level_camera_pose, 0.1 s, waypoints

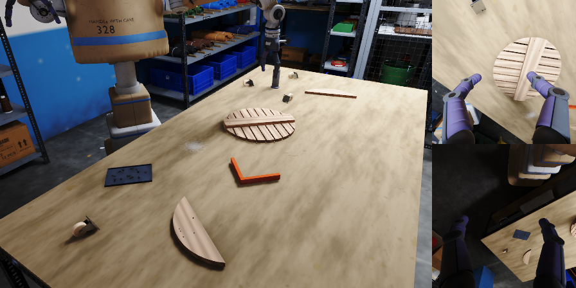R -615 167 1092, 0 100 0, 91 0 40, 126, tips 0 -74 146, 0 74 147. L 230 408 1298, 0 100 0, 36 0 -93, 84, tips 0 50 146, 0 -50 147. Base. Camera 606, 0 51 86, 100 0 0
R346542523500600500591500540126t500500500i500500500 L558602575500600500536500407084t500500500i500500500 B500500500

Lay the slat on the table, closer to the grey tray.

B500500473
